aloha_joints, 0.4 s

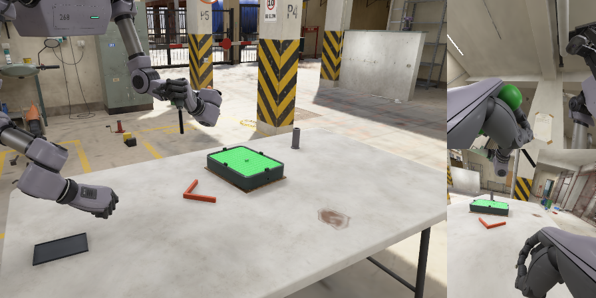R joints -9 21 87 71 -64 -48, 345 -252 132, -19 39 -90, 78 61 10, 0, tips 15 40 108, 21 50 109, 5 44 66, -12 42 58, -28 39 53. L joints 15 -3 72 125 -105 -31, 376 -3 456, -70 -68 19, -54 34 -77, 0, tips 15 -21 123, 19 -28 114, 5 -43 76, -11 -39 74, -26 -36 72. Torso joints 685. Base. Camera 1014 -829 641, -41 83 -37, 90 44 -1
[0.267, -0.061, 1.251, 2.188, -1.828, -0.546, 0.00, 0.015, -0.021, 0.123, 0.019, -0.028, 0.114, 0.005, -0.043, 0.076, -0.011, -0.039, 0.074, -0.026, -0.036, 0.072, -0.152, 0.367, 1.521, 1.234, -1.125, -0.846, 0.00, 0.015, 0.040, 0.108, 0.021, 0.050, 0.109, 0.005, 0.044, 0.066, -0.012, 0.042, 0.058, -0.028, 0.039, 0.053, 0.685, 0.000, 0.000, 0.000]

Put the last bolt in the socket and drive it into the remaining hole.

[0.311, -0.086, 1.158, 2.179, -1.851, -0.610, 0.00, 0.020, -0.040, 0.120, 0.018, -0.013, 0.101, 0.005, -0.042, 0.073, -0.011, -0.041, 0.066, -0.027, -0.037, 0.059, 0.042, 0.329, 1.421, 1.331, -1.239, -0.608, 0.00, 0.016, 0.043, 0.106, 0.021, 0.046, 0.107, 0.005, 0.044, 0.066, -0.012, 0.042, 0.058, -0.027, 0.039, 0.053, 0.685, 0.000, 0.000, 0.000]
